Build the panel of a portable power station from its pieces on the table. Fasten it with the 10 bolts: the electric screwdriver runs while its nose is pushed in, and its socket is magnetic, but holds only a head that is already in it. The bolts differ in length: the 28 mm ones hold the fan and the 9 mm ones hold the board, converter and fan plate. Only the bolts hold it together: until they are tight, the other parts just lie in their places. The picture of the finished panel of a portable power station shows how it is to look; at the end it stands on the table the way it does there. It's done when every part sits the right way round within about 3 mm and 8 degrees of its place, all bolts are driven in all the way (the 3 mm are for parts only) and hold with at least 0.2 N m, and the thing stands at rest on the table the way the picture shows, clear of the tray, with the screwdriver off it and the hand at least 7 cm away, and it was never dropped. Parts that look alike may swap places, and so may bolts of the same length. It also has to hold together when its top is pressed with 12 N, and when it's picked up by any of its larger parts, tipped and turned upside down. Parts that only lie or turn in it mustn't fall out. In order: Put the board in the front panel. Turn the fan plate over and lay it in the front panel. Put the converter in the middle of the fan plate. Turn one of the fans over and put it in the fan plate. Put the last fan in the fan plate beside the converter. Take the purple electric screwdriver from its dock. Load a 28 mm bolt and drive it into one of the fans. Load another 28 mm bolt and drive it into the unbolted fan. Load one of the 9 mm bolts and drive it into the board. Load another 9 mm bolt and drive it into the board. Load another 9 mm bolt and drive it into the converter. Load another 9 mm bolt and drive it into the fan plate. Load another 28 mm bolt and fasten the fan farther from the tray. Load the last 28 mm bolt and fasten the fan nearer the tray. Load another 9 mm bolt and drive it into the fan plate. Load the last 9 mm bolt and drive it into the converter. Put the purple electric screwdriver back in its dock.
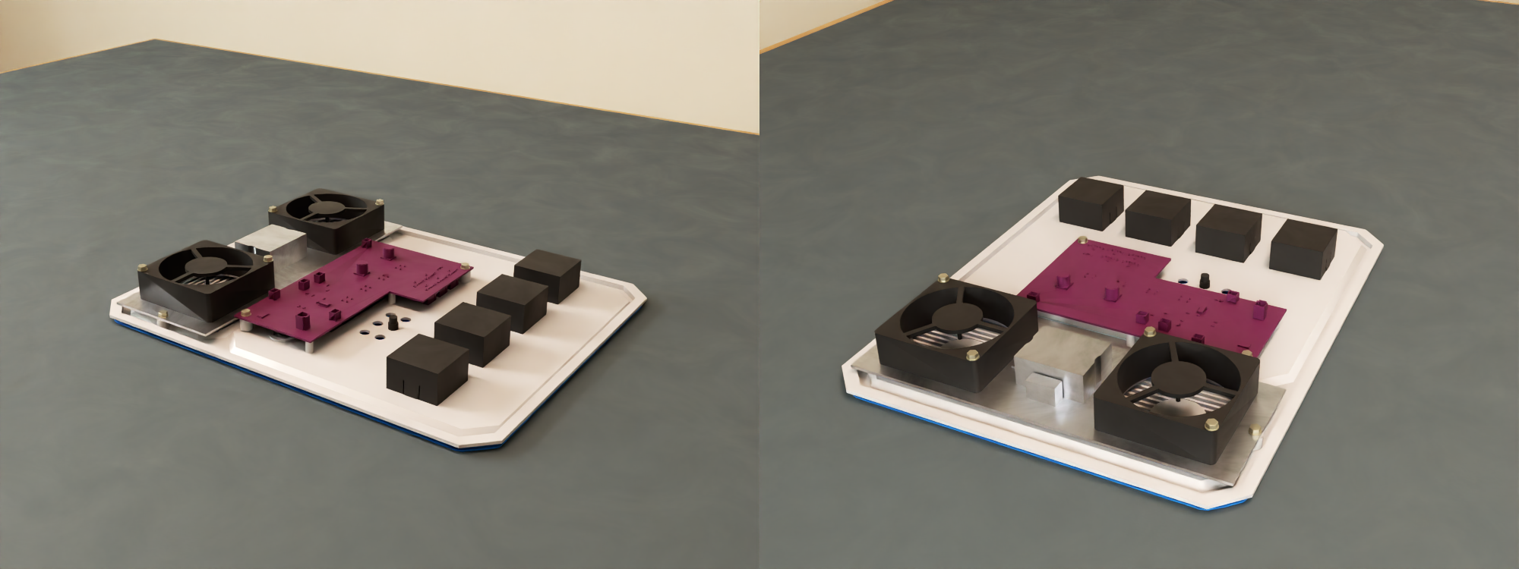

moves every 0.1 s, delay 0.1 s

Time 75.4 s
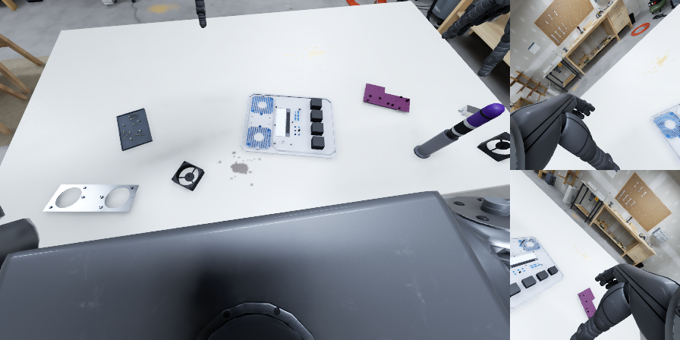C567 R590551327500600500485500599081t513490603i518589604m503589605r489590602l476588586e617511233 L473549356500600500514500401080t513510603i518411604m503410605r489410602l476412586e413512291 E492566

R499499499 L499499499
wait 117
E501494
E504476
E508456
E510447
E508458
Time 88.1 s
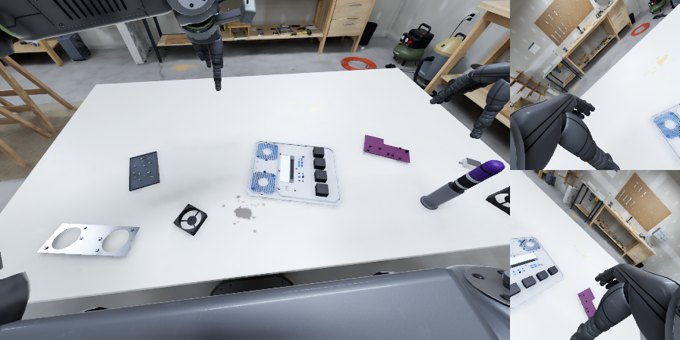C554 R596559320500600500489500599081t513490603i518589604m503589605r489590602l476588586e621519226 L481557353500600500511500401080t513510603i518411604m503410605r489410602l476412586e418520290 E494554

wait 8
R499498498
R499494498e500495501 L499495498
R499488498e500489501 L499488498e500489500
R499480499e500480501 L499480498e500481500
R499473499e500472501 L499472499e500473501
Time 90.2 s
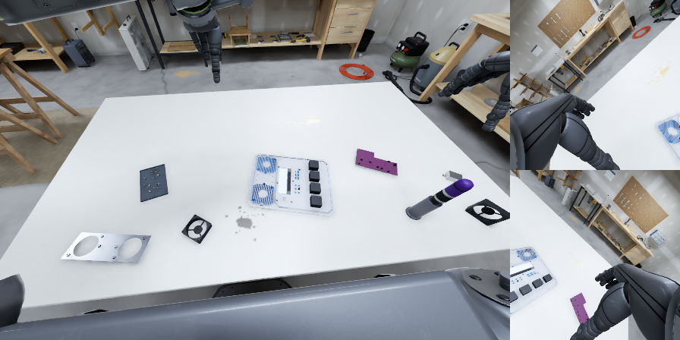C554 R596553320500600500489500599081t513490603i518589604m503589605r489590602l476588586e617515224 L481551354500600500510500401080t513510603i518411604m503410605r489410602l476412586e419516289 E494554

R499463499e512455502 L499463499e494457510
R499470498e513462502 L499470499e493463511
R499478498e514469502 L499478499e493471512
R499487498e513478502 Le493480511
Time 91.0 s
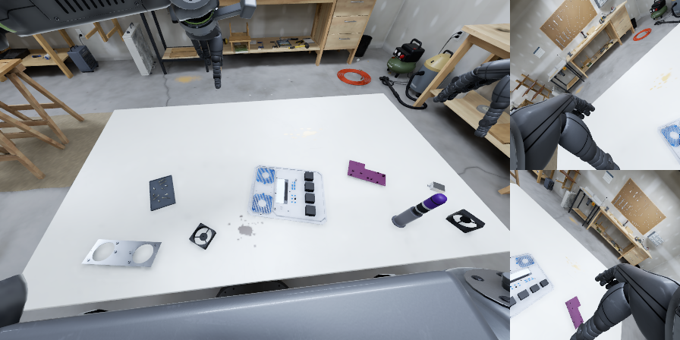C554 R594548321500600500489500599081t513490603i518589604m503589605r489590602l476588586e618508226 L478546354500600500511500401080t513510603i518411604m503410605r489410602l476412586e416509291 E494554

hold
hold
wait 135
L500501498500501499500
L503506498499504498500e497509504
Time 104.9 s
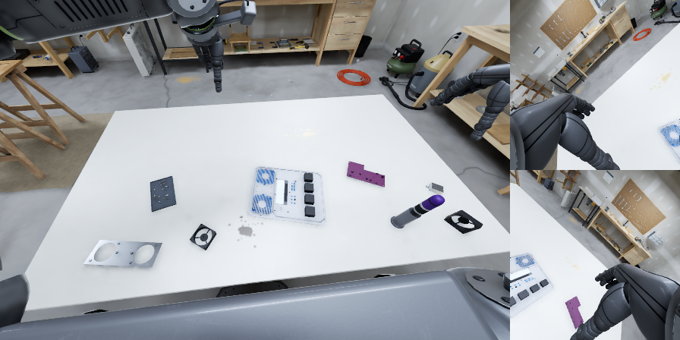C554 R596556321500600500488500599081t513490603i518589604m503589605r489590602l476588586e620516226 L480554354500600500511500401080t513510603i518411604m503410605r489410602l476412586e418517290 E494554

L506511497498508497500e495519508
L509518497497513495500e492530511
R499499499 L511523496496516493500e489541512
L511527496497519490500e486552512
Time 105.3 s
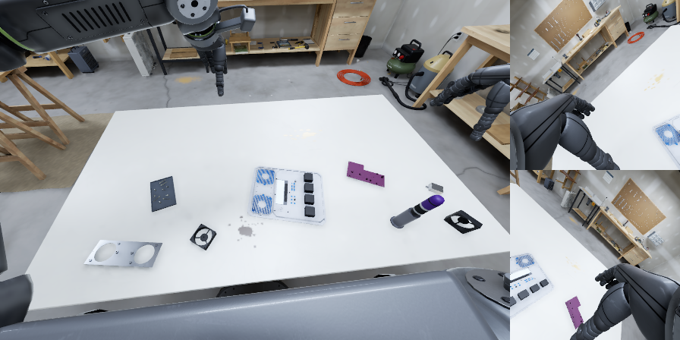C554 R596556321500600500488500599081t513490603i518589604m503589605r489590602l476588586e620516226 L482557353502600498505498400080t513510603i518411604m503410605r489410602l476412586e417521292 E494554

L510530496498521488500e484562510
L505532497499521486500e482571506
L497534499501520485500e481578499
Re501502501 L488535501504518484500e479583491
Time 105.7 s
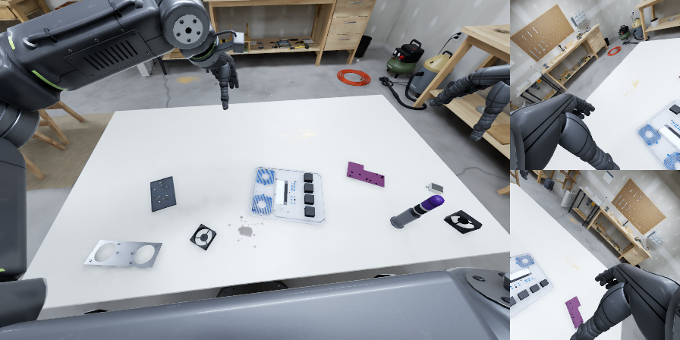C554 R595553324499600500490500599081t513490603i518589604m503589605r489590602l476588586e618512228 L485562356512599494482496402080t513510603i518411604m503410605r489410602l476412586e410535300 E494554

L476537503506515485500e479586482
L465539505509511486500e479586472
L452543505511507489500e479584462
L441547504512503493500e480579453
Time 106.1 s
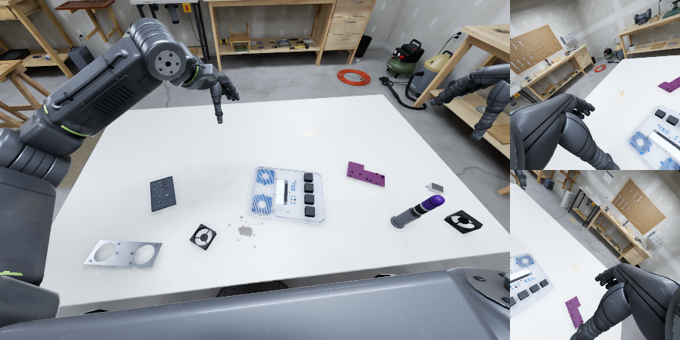C554 R596556321499600500488500599081t513490603i518589604m503589605r489590602l476588586e621516226 L482576353527596495466505406080t513510603i518411604m503410605r489410602l476412586e406563291 E494554

L432550501513499497500e481571447
L425551497513496501500e482562442
L421551492512494506500e484552439
L421549487511493509500e486542439
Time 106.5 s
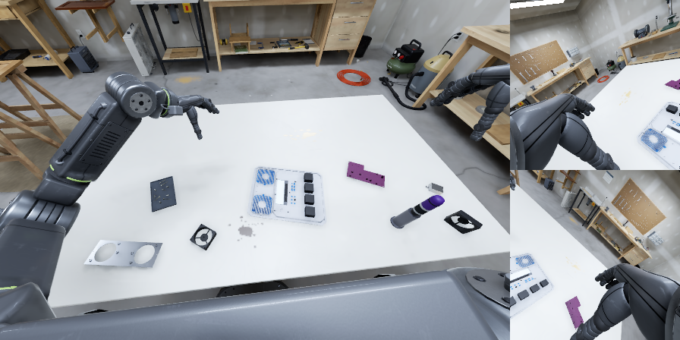C554 R596556321499600500488500599081t513490603i518589604m503589605r489590602l476588586e621516226 L464591355533594507465519408080t513510603i518411604m503410605r489410602l476412586e400587276 E494554

L424545484509493512500e488532442
L430540481508494514500e489524447
L438533481506495514500e491517455
L448526482504496513500e493512462
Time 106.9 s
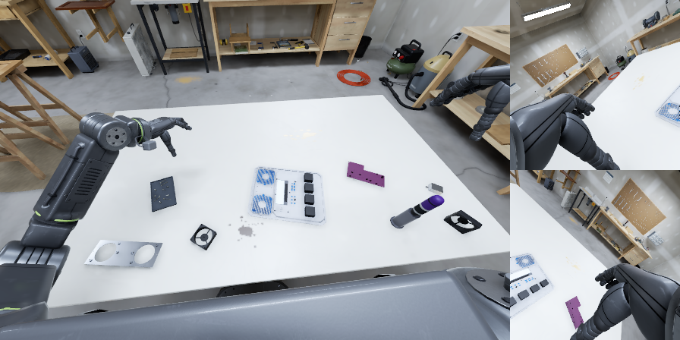C554 R596556321499600500488500599081t513490603i518589604m503589605r489590602l476588586e621516226 L441605351523595520469526409080t513510603i518411604m503410605r489410602l476412586e396598258 E494554

L460518485503496511500
L473512488
hold
hold
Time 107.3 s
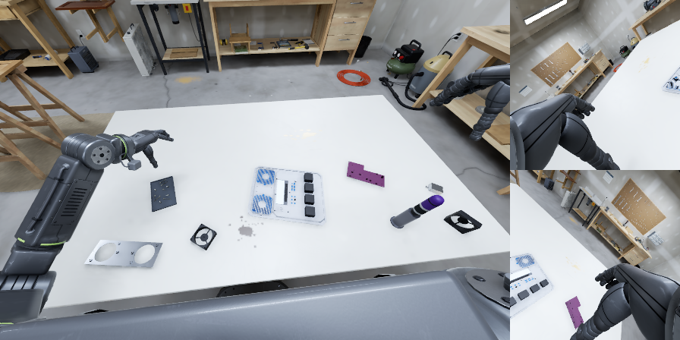C554 R596556321500600500488500599081t513490603i518589604m503589605r489590602l476588586e621516227 L426612347510596524469526409080t513510603i518411604m503410605r489410602l476412586e394601248 E494554

L498500498500500501500
L499500499
hold
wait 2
L500499499
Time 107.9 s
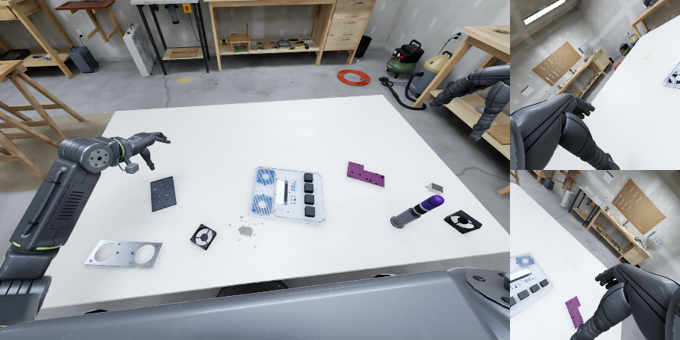C554 R596556321500600500488500599081t513490603i518589604m503589605r489590602l476588586e621516227 L424613346509597524469526408080t513510603i518411604m503410605r489410602l476412586e393601246 E494554

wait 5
R499501501500499500500
R497506506501496499500e506507510
R493512514501493498500e511515520 Le503503501
R489520522502489498500e516525531
R485527530503485498500e519536541
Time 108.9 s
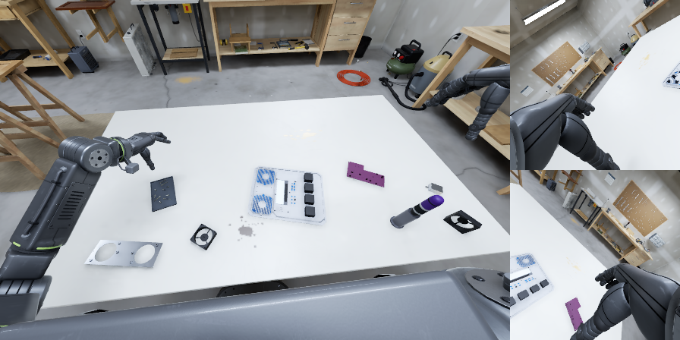C554 R596558323500600500485500599081t513490603i518589604m503589605r489590602l476588586e622518229 L424613346509597524469526408080t513510603i518411604m503410605r489410602l476412586e393601247 E494554

R479535537504483498500e520548549
R473541542505481498500
R467548545507481499500
R462552546508481501500
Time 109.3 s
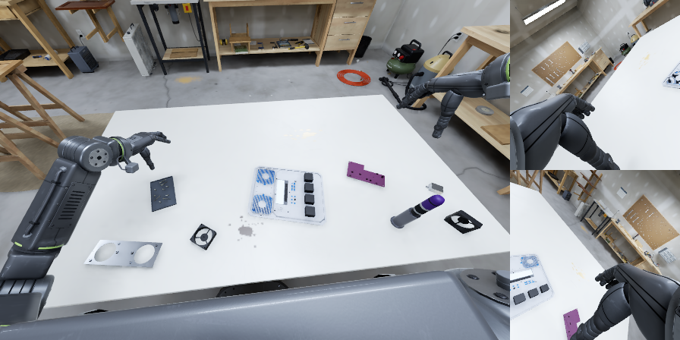C554 R590567334502600503469498595081t513490603i518589604m503590605r489590602l476588586e628530243 L424613346509597524469526408080t513510603i518411604m503410605r489410602l476412586e393602247 E494554

R458556545510483503500e497592556
R455558542510486505500
R453559537510489506500e476594542
R452558531509492506500e467594534
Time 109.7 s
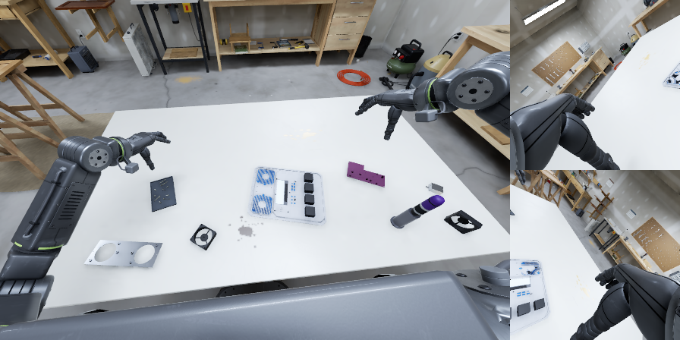C554 R578583348499599512452489587081t513490603i518589604m503590605r489590602l476588586e629556260 L424613346508597524469526408080t513510603i518411604m503410605r489410602l476412586e394601246 E494554

R453556525507495506500e461591526
R456551520506498506500e457582518
R461546514504500506500e457571511
R468539509503501505500e460558505
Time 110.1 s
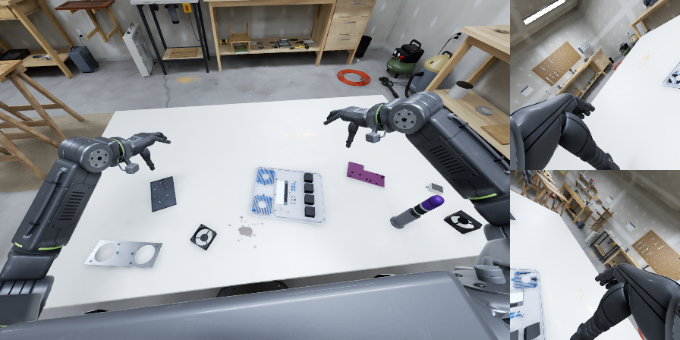C554 R564601357491598519447479582081t513490603i518589604m503590605r489590602l476588586e618584269 L424613346509597524469526408080t513510603i518411604m503410605r489410602l476412586e394602246 E494554

R475530505502502504500e466545502
R482522503
hold
R495506500
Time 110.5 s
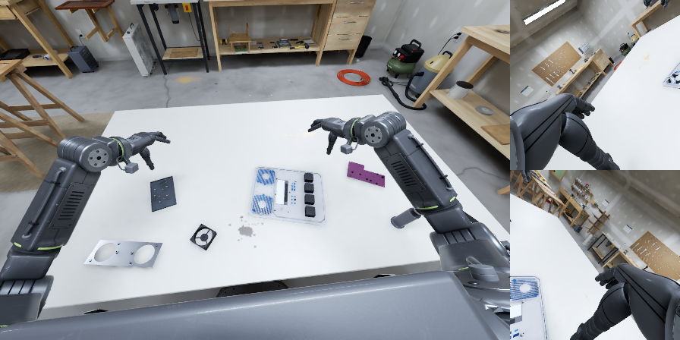C554 R555611360486597521449475582081t513490603i518589604m503590605r489590602l476588586e608599270 L424613346509597524469526408080t513510603i518411604m503410605r489410602l476412586e394601246 E494554

hold
hold
hold
hold
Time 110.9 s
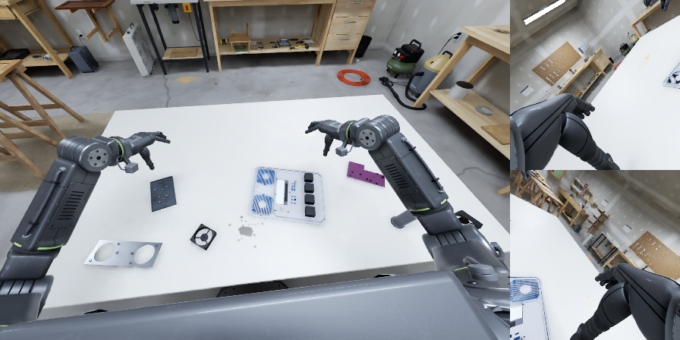C554 R554613360486597522449474582081t513490603i518589604m503590605r489590602l476588586e606600270 L424613346509597524469526408080t513510603i518411604m503410605r489410602l476412586e394601246 E494554

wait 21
B500498499
B499489495
B498477489
B496464483
B495453478
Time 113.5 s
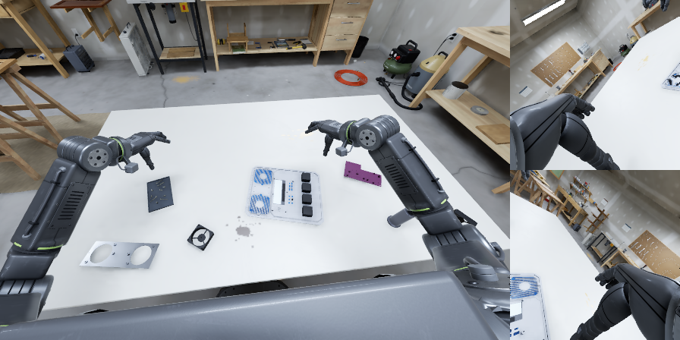C554 R555609363487597522451475583081t513490603i518589604m503590605r489590602l476588586e608597272 L426609351510597524468526409080t513510603i518411604m503410605r489410602l476412586e395598252 E494554

B493443474
B493438472
B492436470
B493437470
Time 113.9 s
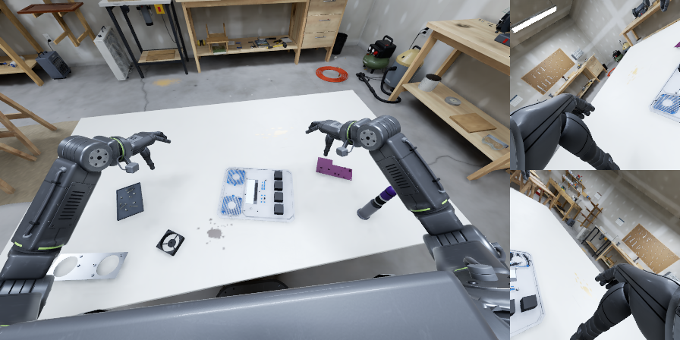C554 R561610360486597522450474583081t513490603i518589604m503590605r489590602l476588586e613598270 L431610346509597524469526409080t513510603i518411604m503410605r489410602l476412586e400599247 E494554

B493440472
B494447476
B495456480
B497467485
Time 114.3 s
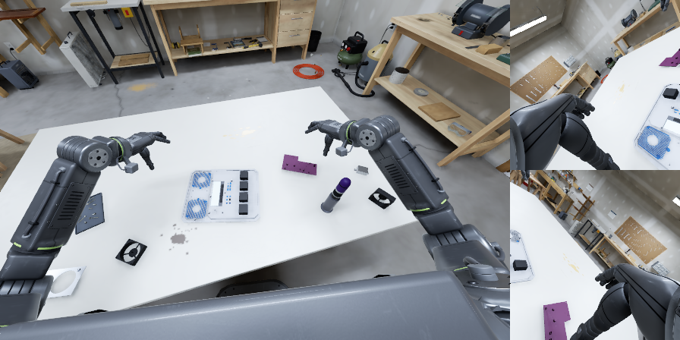C555 R552615360486597522450474583081t513490603i518589604m503590605r489590602l476588586e603602270 L422614347508597524468526409080t513510603i518411604m503410605r489410602l476412586e390603247 E494554

B498480491
B500491495
B502491495
B505481490
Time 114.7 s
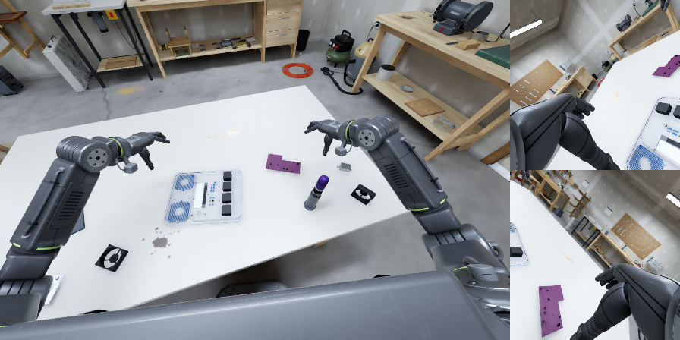C553 R552610362486597522451474583081t513490603i518589604m503590605r489590602l476588586e602597272 L422609349509597524468526409080t513510603i518411604m503410605r489410602l476412586e389598250 E494554

B509468484
B512457479
B513447474
B514440470
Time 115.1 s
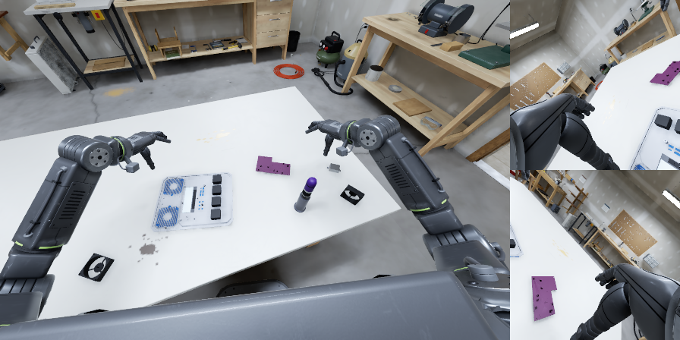C554 R558610363487597522451474583081t513490603i518589604m503590605r489590602l476588586e610598273 L429610351509597524468526409080t513510603i518411604m503410605r489410602l476412586e397599253 E494554

B516436468
B517435467
B516435468
B515438469
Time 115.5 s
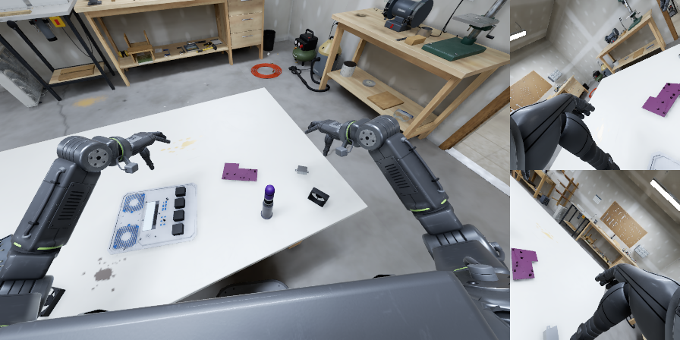C554 R557609359487597522452474584081t513490603i518589604m503590605r489590602l476588586e606596267 L427608348509597524466526409080t513510603i518411604m503410605r489410602l476412586e393597250 E494554

B514444472
B512452475
B510461480
B507472486
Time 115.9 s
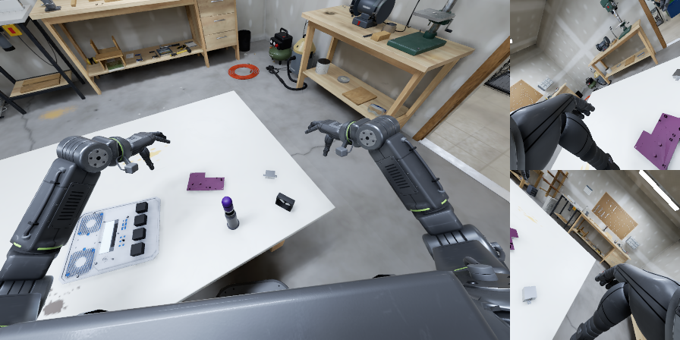C554 R556616359486597522451474583081t513490603i518589604m503590605r489590602l476588586e606604268 L427616346509597524468526409080t513510603i518411604m503410605r489410602l476412586e393605247 E494554

B504485493
hold
hold
hold
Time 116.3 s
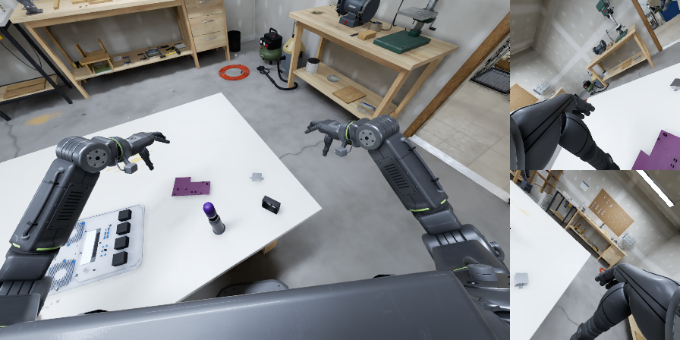C554 R553613359486597522450474583081t513490603i518589604m503590605r489590602l476588586e603600268 L423612346509597524468526409080t513510603i518411604m503410605r489410602l476412586e390601247 E494554

hold
hold
hold
hold
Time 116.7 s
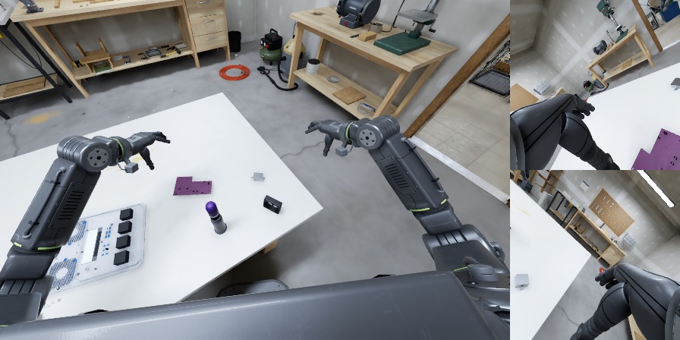C555 R552612360486597522450474583081t513490603i518589604m503590605r489590602l476588586e604600269 L423612346509597524469526409080t513510603i518411604m503410605r489410602l476412586e391601247 E494554

hold
hold
hold
hold
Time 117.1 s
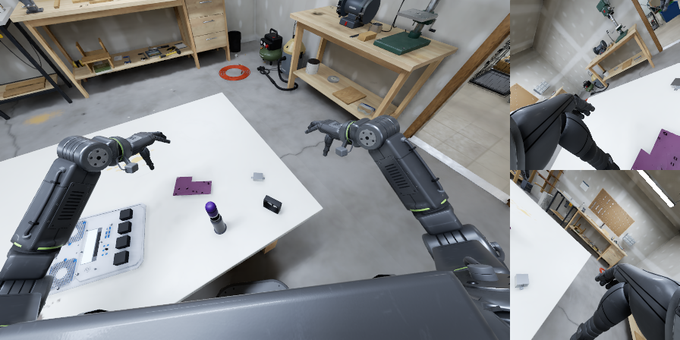C555 R552612359486597522450474583081t513490603i518589604m503590605r489590602l476588586e604600269 L422612346509597524469526409080t513510603i518411604m503410605r489410602l476412586e391601247 E494554

hold
hold
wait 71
Li501500500r500511501l500503502
Li502500500m501500500r500539494l501520506
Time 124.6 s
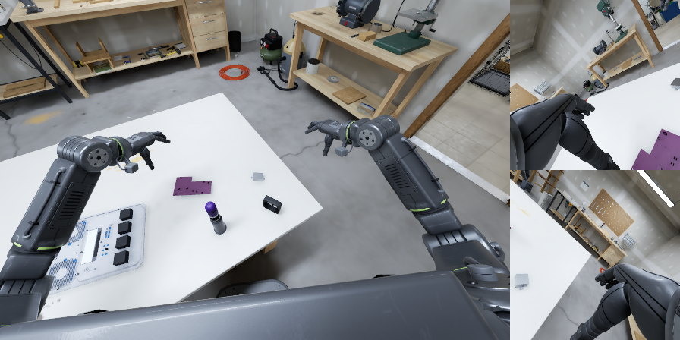C555 R552612359486597522450474583081t513490603i518589604m503590605r489590602l476588586e604600269 L422612346509597524469526409080t513510603i518411604m503410605r489410602l476412586e391601247 E494554

Lm502500500r501552474l505547495
Lr502543458l506552471
Lr502521460l504535461
Lr501504477l501510468
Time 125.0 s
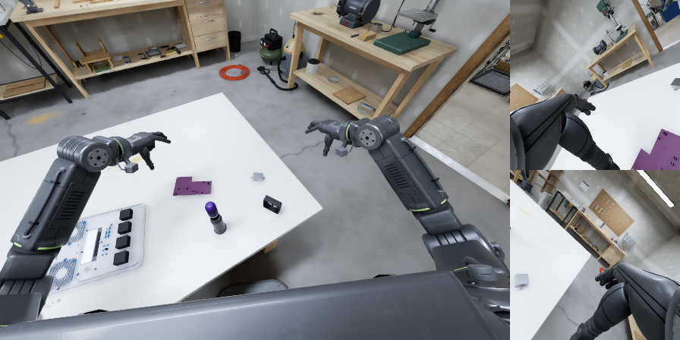C555 R552612359486597522450474583081t513490603i518589604m503590605r489590602l476588586e604600269 L422612346509597524469526409080t513510603i520411604m505410605r491465571l482465573e391601247 E494554

Lr501500491l500500486
hold
hold
Lr500500499l501500499
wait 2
Lt500499500m500501500
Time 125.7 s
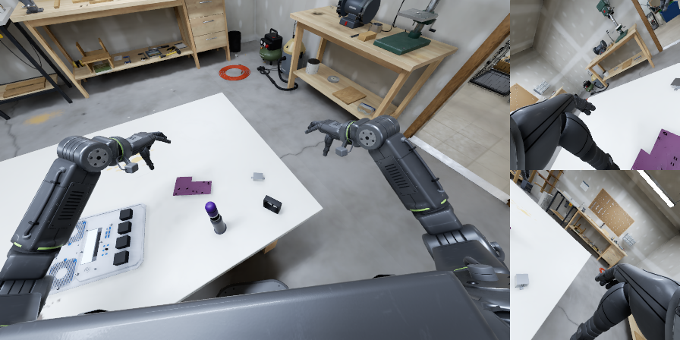C555 R552612359486597522450474583081t513490603i518589604m503590605r489590602l476588586e604600269 L422612346509597524469526409080t513511603i520411604m505410605r492466555l483468550e391601247 E494554

L502507499499499500500
L506518499497497501500i500502501
L510534500495494501500t500499500m500501500
L513546501494492502500t500498501m500502500
L515556501493491502500
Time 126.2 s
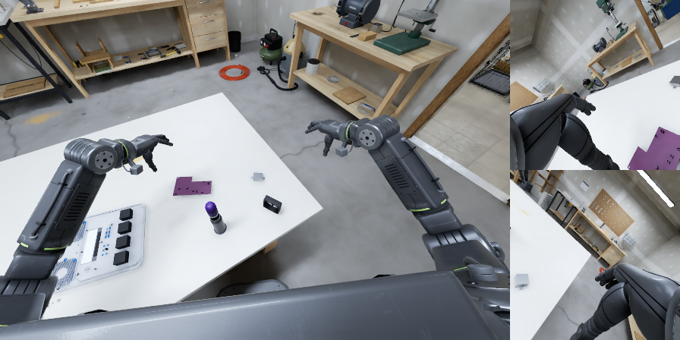C555 R552612360486597522450474583081t513490603i518589604m503590605r489590602l476588586e604600269 L423616346508597522471523407080t513509603i520412605m505411605r492466555l483468550e392602247 E494554

L517561501492490502500t500498501m500501500
L518562501491490502500i500502500m500502500
L518562501491490503500i500501500m500501500
L516558501492491503500t500498500m500501500
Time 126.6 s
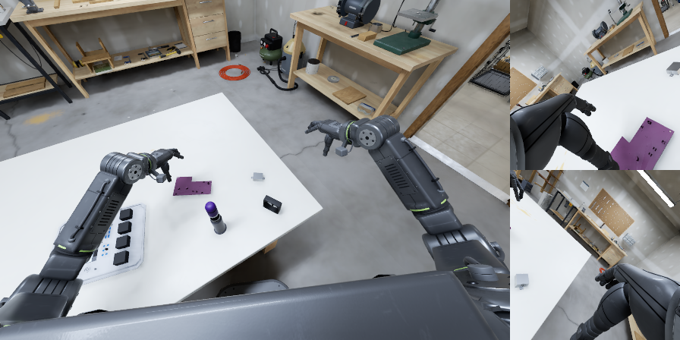C555 R552612359486597522450474583081t513490603i518589604m503590605r489590602l476588586e604600269 L428634346504599514480515403080t513507604i520414605m505413605r492466555l483468550e400609247 E494554

L514550501493492503500t500492502i500502501m500504501r500500499l500499499
L511540500495493502500t500488502i500505501m500507500r500500497l500500498
L509531499496494502500t500488502i500506502
L506521499t500490501i500505501m500505500l501500498
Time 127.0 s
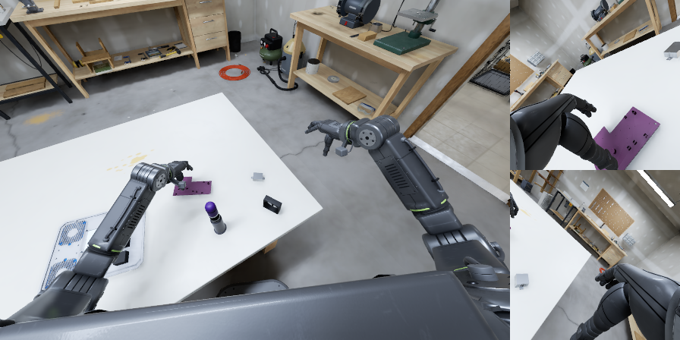C555 R552612359486597522450474583081t513490603i518589604m503590605r489590602l476588586e603600269 L432651347501600506489506401072t513501606i520416606m505417606r492466554l482467549e408614249 E494554

Lt500509498i500497499m500496500r500500502l500500501
Lr500500502
hold
Lr500500501l500500501
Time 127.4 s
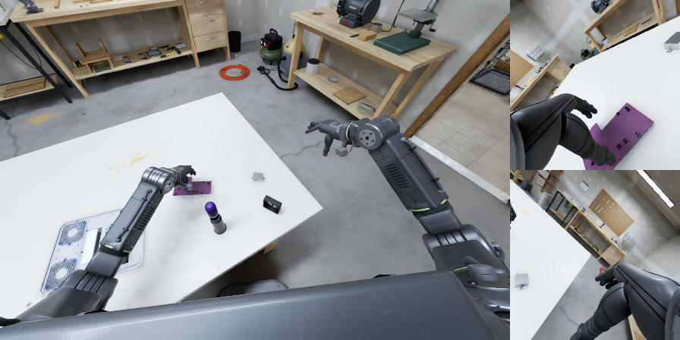C555 R552612359486597522450474583081t513490603i518589604m503590605r489590602l476588586e603600269 L434656347500600504492504400070t513501606i520417606m505418606r492466554l482467549e411616249 E494554

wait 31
L500500499
L499508500
L499519501
L498528502499500499500
